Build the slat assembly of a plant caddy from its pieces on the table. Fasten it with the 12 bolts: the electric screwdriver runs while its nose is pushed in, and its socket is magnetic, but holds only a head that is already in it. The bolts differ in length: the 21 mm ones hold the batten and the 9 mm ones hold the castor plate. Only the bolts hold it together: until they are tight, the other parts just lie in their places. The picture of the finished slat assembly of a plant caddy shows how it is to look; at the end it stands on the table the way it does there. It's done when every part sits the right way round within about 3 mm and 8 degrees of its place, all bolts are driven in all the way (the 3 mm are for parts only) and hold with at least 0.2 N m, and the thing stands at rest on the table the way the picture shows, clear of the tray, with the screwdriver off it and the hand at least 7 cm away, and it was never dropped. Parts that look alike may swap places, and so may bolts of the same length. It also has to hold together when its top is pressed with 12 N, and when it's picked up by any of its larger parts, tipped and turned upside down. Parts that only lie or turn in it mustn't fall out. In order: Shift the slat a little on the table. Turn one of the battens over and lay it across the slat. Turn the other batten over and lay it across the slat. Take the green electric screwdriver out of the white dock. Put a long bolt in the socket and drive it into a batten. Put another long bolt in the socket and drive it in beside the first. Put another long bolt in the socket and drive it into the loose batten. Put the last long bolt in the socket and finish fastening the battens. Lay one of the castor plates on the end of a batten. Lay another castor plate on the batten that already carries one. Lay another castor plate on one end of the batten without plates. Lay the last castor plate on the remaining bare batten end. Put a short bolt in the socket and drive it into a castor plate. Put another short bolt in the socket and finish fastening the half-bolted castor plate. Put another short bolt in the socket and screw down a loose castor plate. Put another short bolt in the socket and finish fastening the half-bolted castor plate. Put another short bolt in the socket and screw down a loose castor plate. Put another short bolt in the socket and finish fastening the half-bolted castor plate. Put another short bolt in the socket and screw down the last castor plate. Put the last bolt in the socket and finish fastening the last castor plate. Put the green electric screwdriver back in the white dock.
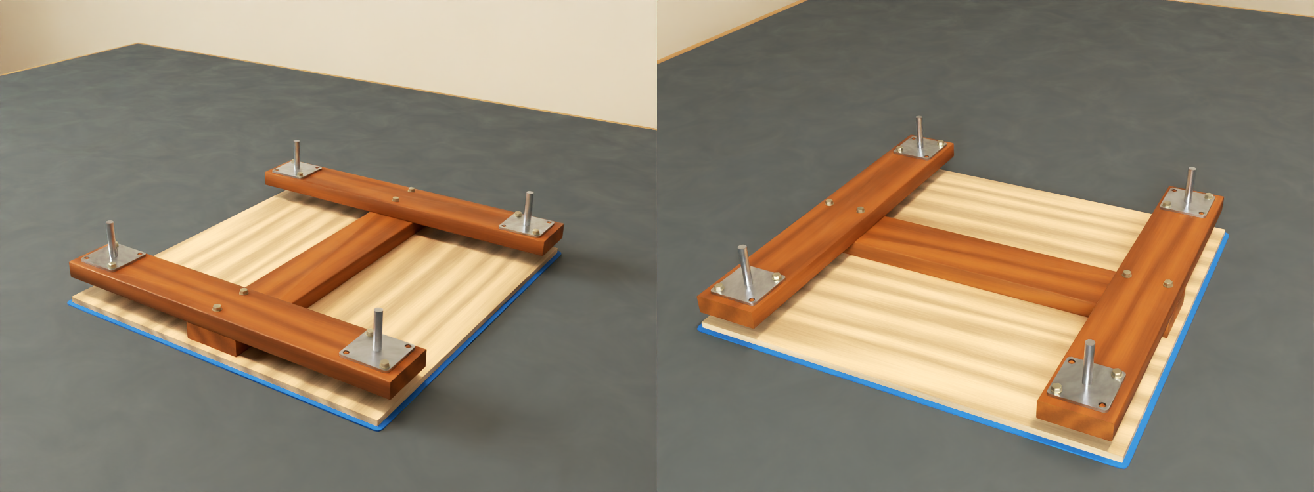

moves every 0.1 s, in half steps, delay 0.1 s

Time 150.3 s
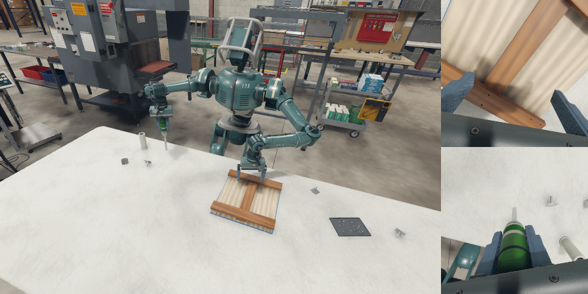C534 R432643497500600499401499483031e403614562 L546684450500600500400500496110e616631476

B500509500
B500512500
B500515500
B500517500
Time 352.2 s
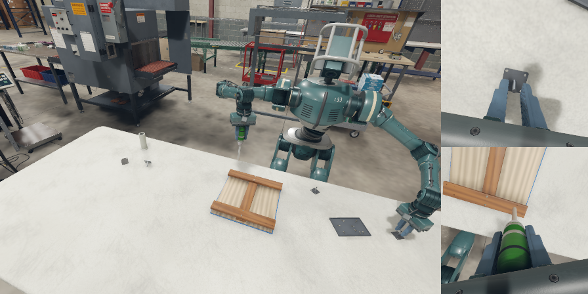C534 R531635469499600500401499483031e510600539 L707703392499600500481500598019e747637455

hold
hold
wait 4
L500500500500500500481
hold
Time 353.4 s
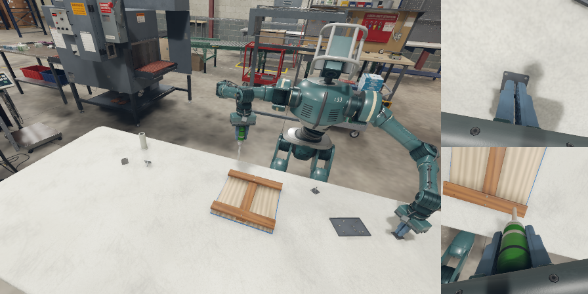C534 R531635469499600500401499483031e510600539 L707704391499600500481500598005e747637455

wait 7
L500484502
L494462503
L473448514500502500500
L447444528502506500500e499486490
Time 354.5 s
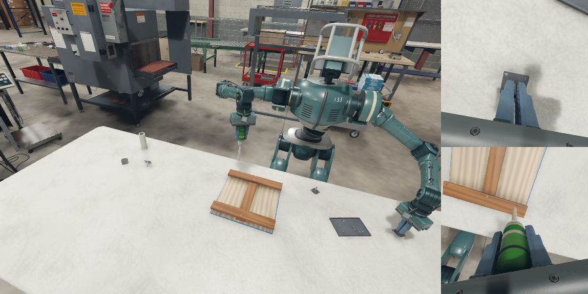C534 R531635469499600500401499483031e510600539 L705697393499600500482500598005e748635455

L431450536502510500500
L422456542500510500500
L416464545500510500500
L414468547502512500500
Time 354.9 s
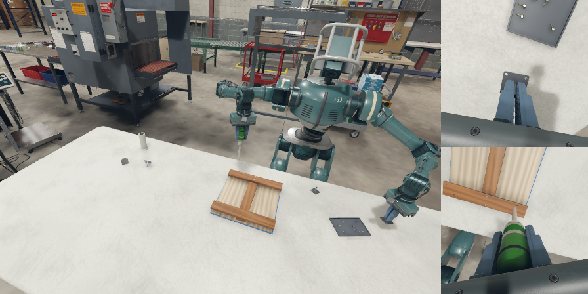C534 R531635470499600500401499483031e510600539 L688687402500600500489500599005e745635451

L414478547502512500500
L414488547500510500500
L412494549500512500500
L411498551500512500500
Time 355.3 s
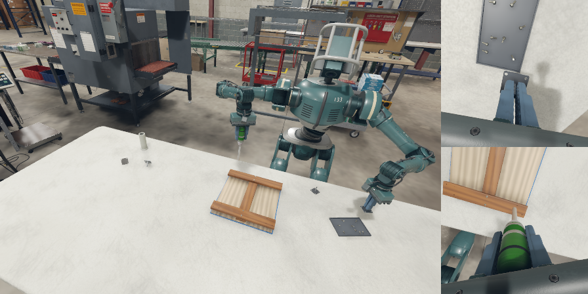C534 R531635469499600500401499483031e510600539 L668683413500600500499500600005e734641446

L412500549500512500500e440518475
L410500548502512502500e438504471
L410500546502510502500e434500468
L412500547500510500500e430496470
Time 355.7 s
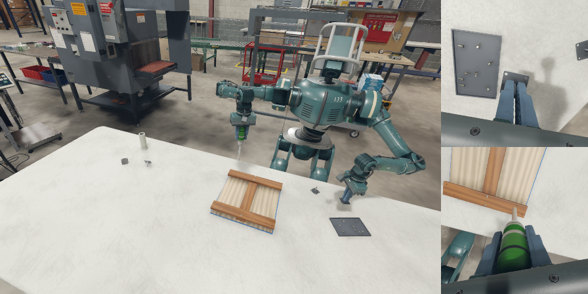C534 R531635469499600500401499483031e510600539 L648683423500600501507499600005e720643440

L412500549500512500500e426494474
L412500549500512502500e424492475
L412500549500512502500
L410500548500512500500e411496488
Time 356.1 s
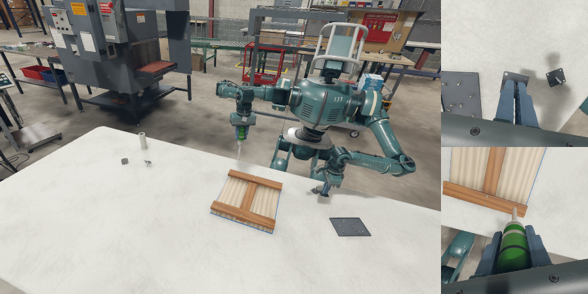C534 R531635469499600500401499483031e510600539 L626683436500600500518500598005e702642435

L410500548500512500500e409484488
L412500547500510500500
L412504547502510502500
L412508549500512502500
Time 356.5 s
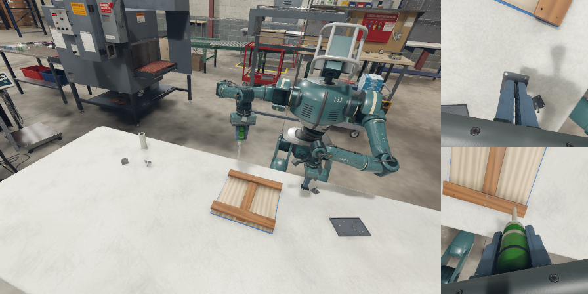C534 R531635469499600500401499483031e510600539 L608684445501600501525499597005e682641435

L412510549500512502500
L412512547500510502500
L424514540500510500500
L441516531500508500500
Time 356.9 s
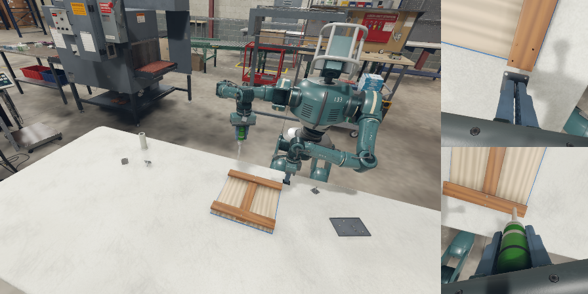C534 R531635469499600500401499483031e510600539 L590687455501600501533499594005e663641441

L462518521500506502500
L481522512
L492524505
L498524502
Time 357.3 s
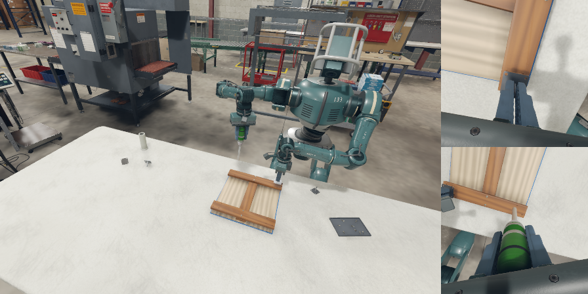C534 R531635469499600500401499483031e510600539 L584692458500600501535499594005e658642445

L500516500
hold
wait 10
L502502500
L504504496500502500500
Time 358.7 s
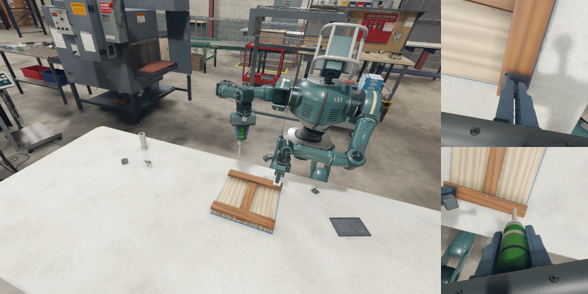C534 R531635469499600500401499483031e510600539 L584694458500600501535500594005e658643445

L506506497
L504506496
L502506498
L502506500
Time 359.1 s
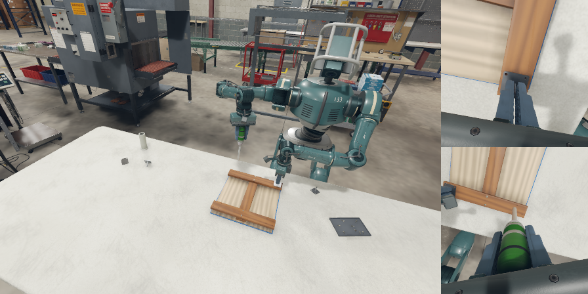C534 R531635469499600500401499483031e510600539 L585695457500600501536500593005e659643445

L502504500
L500502500
hold
hold
hold
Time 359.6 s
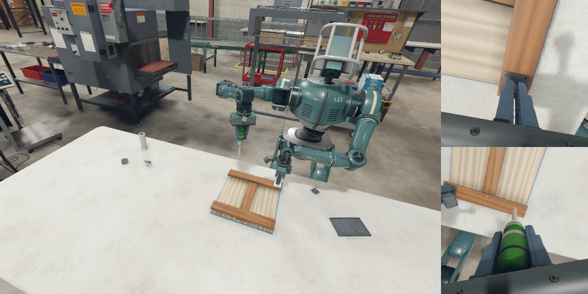C534 R531635470499600500401499483031e510600539 L585696457500600500536500593005e659644445

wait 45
L500502500500500500514
hold
hold
hold
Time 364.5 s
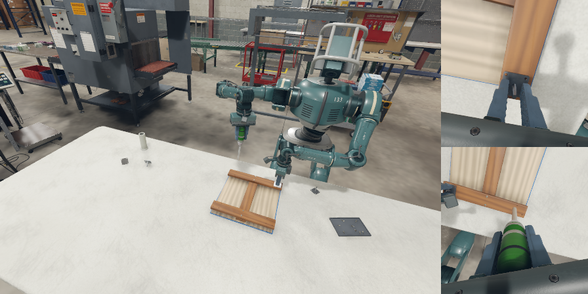C534 R531635469499600500401499483031e510600539 L585696457500600500536500593019e659644445

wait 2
L500488500
L500468500e497480490
L500448498500500500537
L504434494498496500500
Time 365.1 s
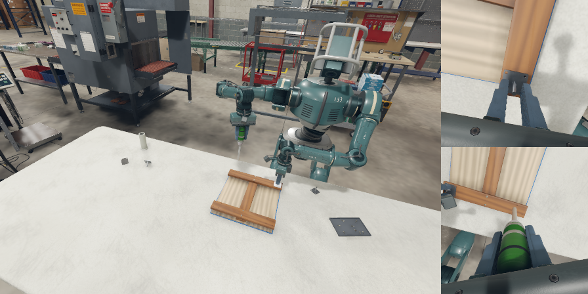C534 R531635469499600500401499483031e510600539 L585691457500600500536500593019e659640443

L509442491494484499500
L513466483488462497500
L518484477484448497500e501484490
L520490474482446496500e503472484
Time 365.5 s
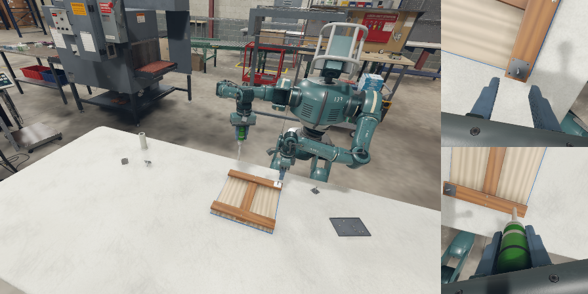C534 R531635470499600500401499483031e510600539 L587681455502600494517506598052e659636441

L523492470480446498500e506464480
L523490470480446502500e508460479
L522490472480446504500e508464481
L524492472480446504500e505462484
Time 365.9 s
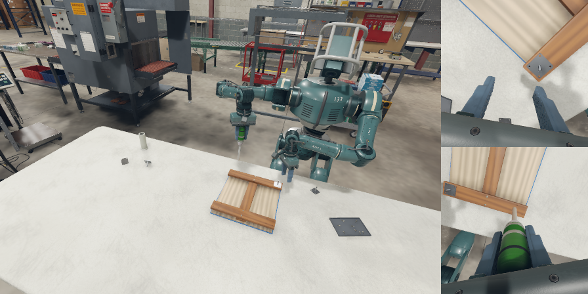C534 R531635469499600500401499483031e510600539 L592679448507598480475521595056e660628436

L524492472479446506500e505468486
L523490470477446510500e505468488
L522492472477448512500e503464488
L522490472477448512500e503466490
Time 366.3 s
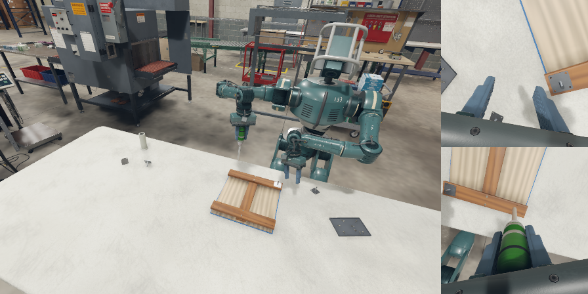C534 R531635469499600500401499483031e510600539 L598677442511594468438532572056e662620433

L522490472475450512500e501470492
L522488472475450516500e501466494
L522490472474450518500e503460494
L524490472474452520500e502466496
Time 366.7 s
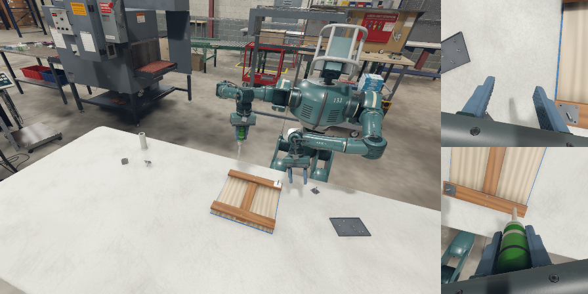C534 R531635469499600500401499483031e510600539 L603674435516588455413534536056e662613432

L524490474474454520500e502470496
L522488472472454522500e500474498
L522488472472454524500e498472500
Re500502502 L522488472472456526500e496464502
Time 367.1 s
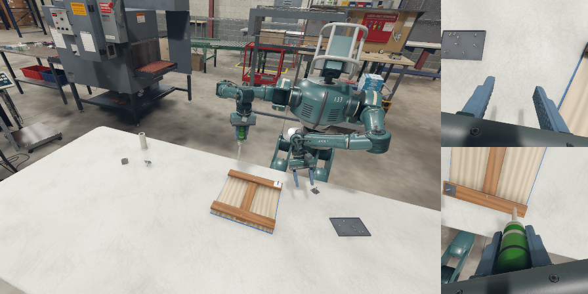C534 R531635469499600500401499483031e510599539 L608672429521580444403522496056e662606431

L520492476472462524500e494470501
Re500506500 L518492481476468520500
L511494487485476515500e500496500
Re500508500 L506498495
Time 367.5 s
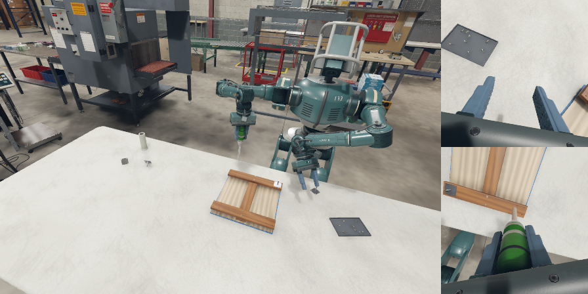C534 R531636470499600500401499483031e510599539 L612671424525573436406502467056e662603431

L500496498
L500502500500500500500
hold
hold
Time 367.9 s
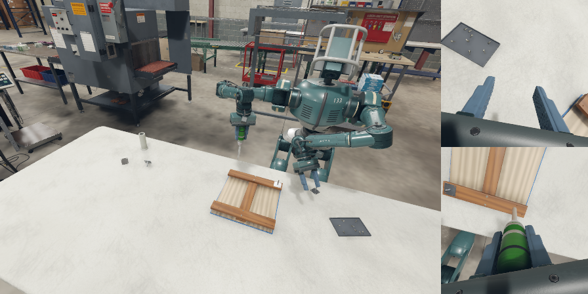C534 R531635469499600500401499483031e510600539 L612670424525572435407500464056e662603431

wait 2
B500499500
B500497500
B500495500
B500494500
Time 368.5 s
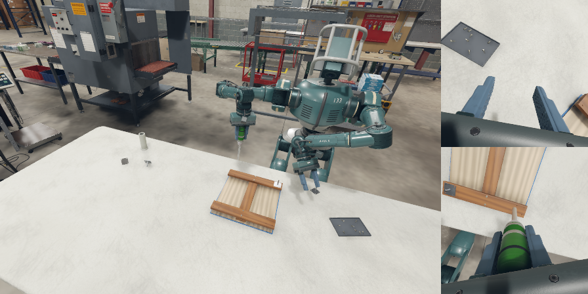C534 R530635470499600500401499483031e509600539 L612670424525572435407500464056e661603432

B500493500
B500492500
B500491500
B500489500
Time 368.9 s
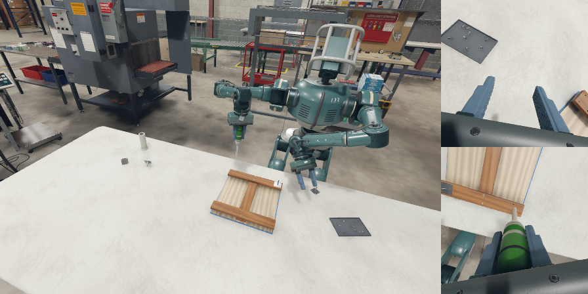C534 R527635471499600500401499483031e505600540 L609670425525572435407500464056e658603433

B500488500
B500487500
B500485500
B500484500
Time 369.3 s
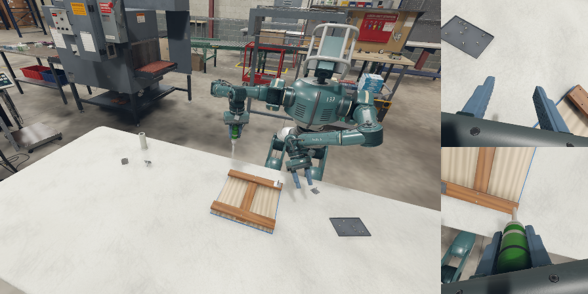C534 R522635473499600500401499483031e500600542 L603670427525572435407500464056e652603435

B500483500
B500482500
B500480500
B500479500
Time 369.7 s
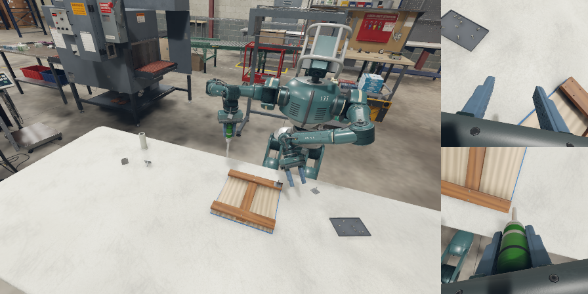C534 R515635476499600500401499483031e492600545 L596670430525572435407500464056e645603438

B500478500
B500477501
B500476501
B500475500
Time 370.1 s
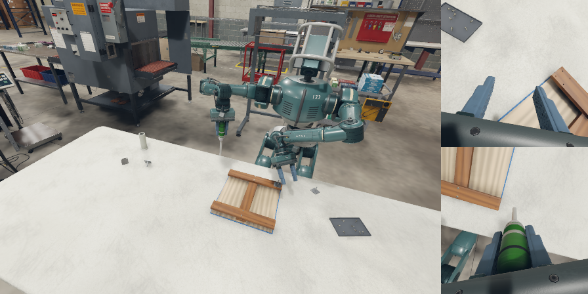C534 R505635479499600500401499483031e482600548 L587670433525572435407500464056e635603442

B500474500
B500473500
B500472500
B501471500
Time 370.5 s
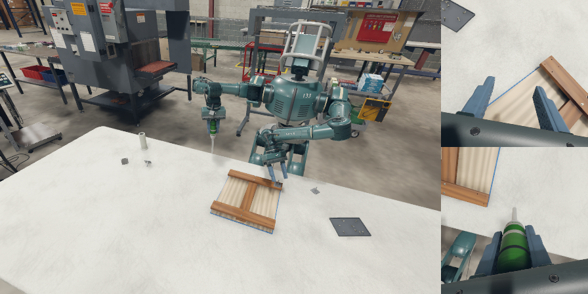C534 R494635483499600500401499483031e471600553 L576670437525572435407500464056e624603446

B501470500
B500469500
B500468500
B500467500
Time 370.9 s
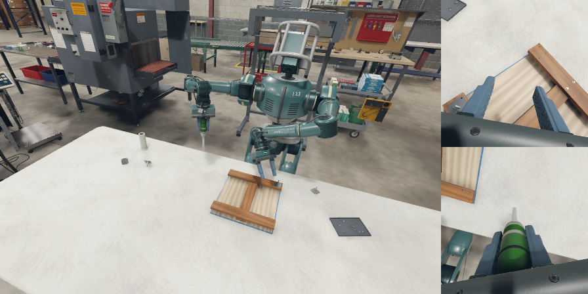C534 R480635488499600500401499483031e458600557 L561670443525572435407500464056e611603450

B500467500
B500466501
B500465501
B500465500
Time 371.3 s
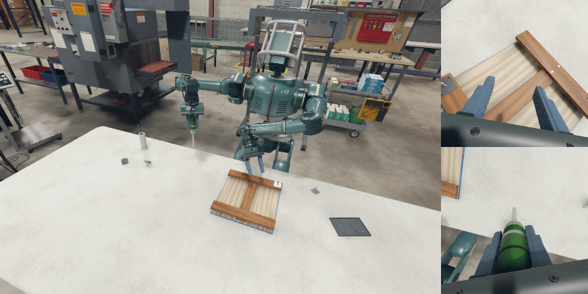C534 R467635493499600500401499483031e444600562 L549670447525572435407500464056e597603456

B500464500
B500463500
B500463500
B500463500
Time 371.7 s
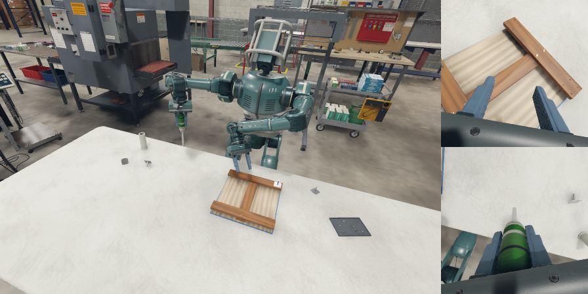C534 R452635498499600500401499483031e428600568 L533670453525572435407500464056e581603461

B500462500
B500461500
B500461500
B500461500
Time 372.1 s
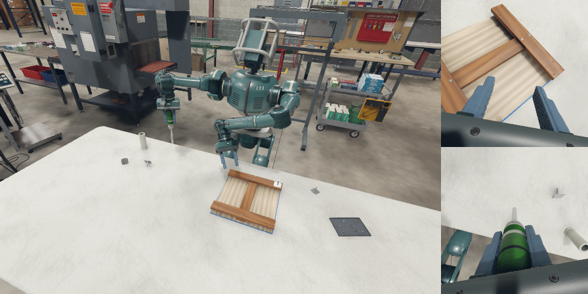C534 R436635504499600500401499483031e412600574 L517670459525572435407500464056e565603467

B500460501
B500460501
B500460500
B501460500
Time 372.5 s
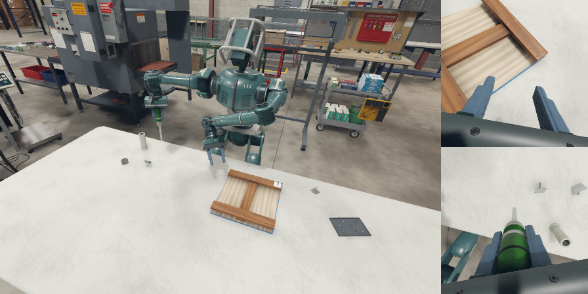C534 R419635510499600500402499483031e396600580 L501670465525572435407500464056e548603473

B501460500
B500459500
B500459500
B500460500
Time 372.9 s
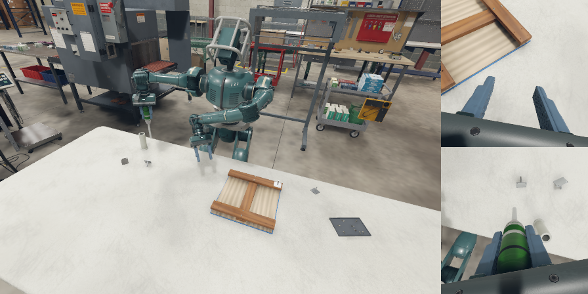C534 R402635516499600500402499483031e378600586 L484670471525572435407500464056e531603479

B500460500
B500460501
B500460501
B500460500
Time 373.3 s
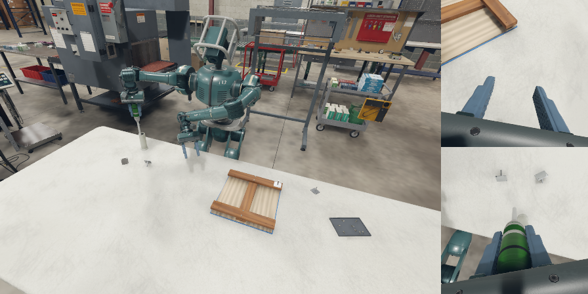C534 R385635522499600500402499483031e362600592 L467670477526572435407500463056e515603485

B500460500
B500461500
B500461500
B500461500
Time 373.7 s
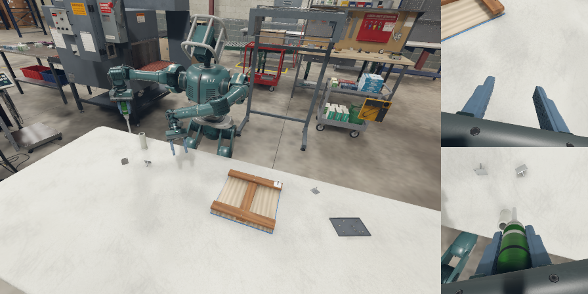C534 R369635528499600500402499483031e345600598 L450670483526572435407500463056e498603492

B500462500
B500463500
B500463500
B500463500
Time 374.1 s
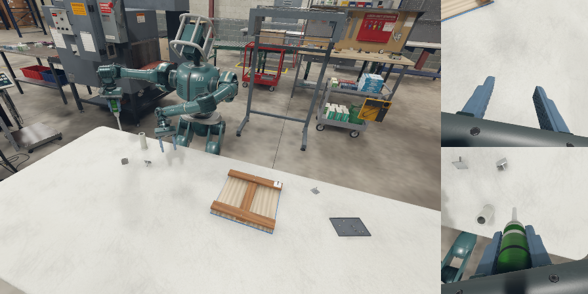C534 R353635534499600500402499483031e329600604 L434670489526572435407500463056e482603497

B500464501
B501465501
R502498500 B501465500
B500466500
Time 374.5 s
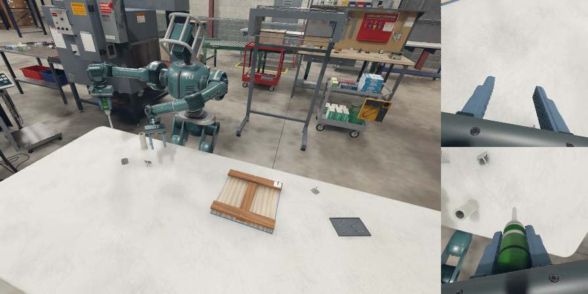C534 R336635540499600500402499482031e314600609 L418670495526572436407500463056e467603503

B500467500
B500468500
B500468500
B500469500
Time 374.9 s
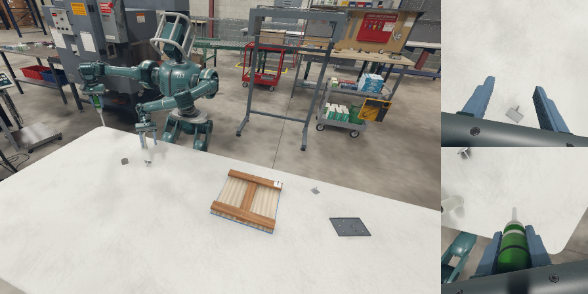C534 R324635544499600500402499482031e300600614 L406670499526572436407500463056e454603508

B500470500
B500471500
B500472500
B500473500
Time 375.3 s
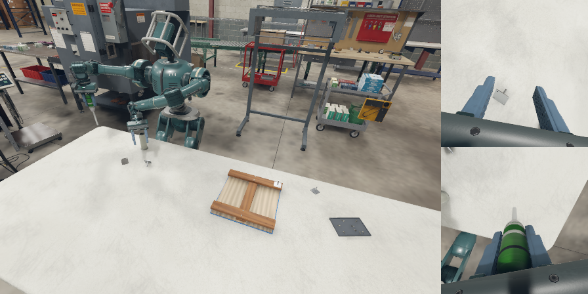C534 R310635549499600500402499482031e288600618 L392670504526572436407500463056e441603512

B500474501
B500475501
B500476500
B500477500
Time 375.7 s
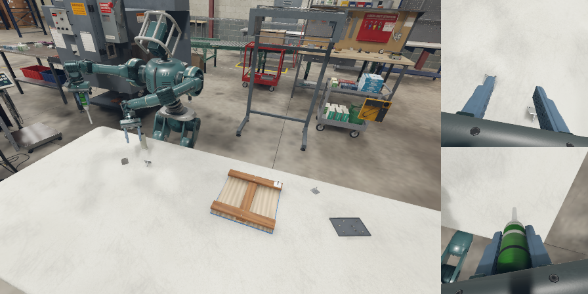C534 R301635552499600500402499482031e277600622 L382670507526572436407500463056e431603516

B500478500
B500479500
B500481500
B500482500
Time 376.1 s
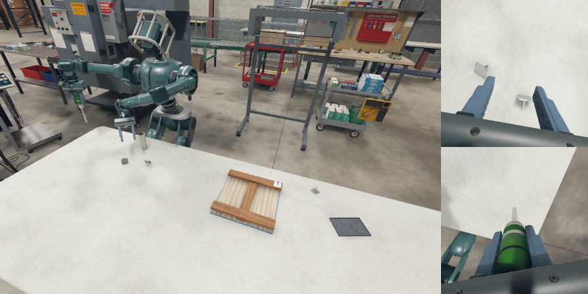C534 R291635556499600500402499482031e268600625 L372670511526572436407500463056e422603519

B500483500
B500484500
B500485500
B500487500
